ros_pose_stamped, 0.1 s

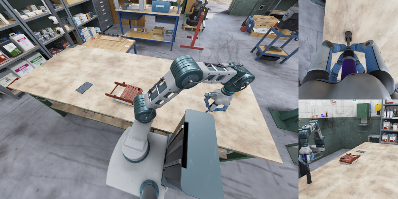R -351 -349 212, 0 0 -100, -45 -89 0, 23, tips 0 -20 156, 22 0 156, 0 23 155, -21 0 155. Base. Head -75 54. Camera -41 92 778, 15 -57 -81, -97 -26 0
pose: {position: {x: -0.3514, y: -0.3487, z: 0.2123}, orientation: {x: -0.972, y: 0.234, z: 0.001, w: 0.002}}
gripper: {position: 0.0233}
thumb: {thumb_x: 0.0000, thumb_y: -0.0198, thumb_z: 0.1560}
index: {index_x: 0.0218, index_y: 0.0000, index_z: 0.1558}
middle: {middle_x: 0.0000, middle_y: 0.0225, middle_z: 0.1554}
ring: {ring_x: -0.0208, ring_y: 0.0000, ring_z: 0.1546}
base: {forward: 0.0000, left: 0.0000, turn_left: 0.000}
head: {pan: -1.310, tilt: 0.942}

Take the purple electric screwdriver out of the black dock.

pose: {position: {x: -0.3524, y: -0.3490, z: 0.2241}, orientation: {x: -0.972, y: 0.233, z: -0.001, w: 0.003}}
gripper: {position: 0.0084}
thumb: {thumb_x: 0.0000, thumb_y: 0.0062, thumb_z: 0.1400}
index: {index_x: -0.0162, index_y: -0.0010, index_z: 0.1288}
middle: {middle_x: 0.0010, middle_y: -0.0154, middle_z: 0.1284}
ring: {ring_x: 0.0136, ring_y: 0.0000, ring_z: 0.1308}
base: {forward: -0.0003, left: 0.0000, turn_left: 0.001}
